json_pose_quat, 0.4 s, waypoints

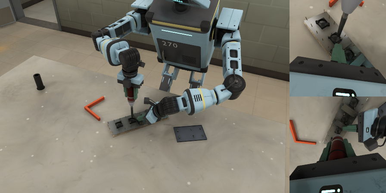R 565 -78 185, 0 0 -100, -1 100 0, 36. L 559 -36 43, 1 -74 -67, -100 -1 0, 0. Base. Camera 1352 357 921, -70 -32 -64, -42 91 0
{"right": {"position": [0.565, -0.078, 0.185], "rotation": [0.000, 0.007, -1.000, 0.002], "gripper": 0.036}, "left": {"position": [0.559, -0.036, 0.043], "rotation": [0.285, 0.650, -0.642, 0.289], "gripper": 0.000}, "base": [0.000, 0.000, 0.000]}

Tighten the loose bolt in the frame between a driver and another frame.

{"right": {"position": [0.589, -0.076, 0.184], "rotation": [-0.001, 0.007, -1.000, 0.002], "gripper": 0.027}, "left": {"position": [0.558, -0.035, 0.039], "rotation": [0.284, 0.652, -0.643, 0.285]}}
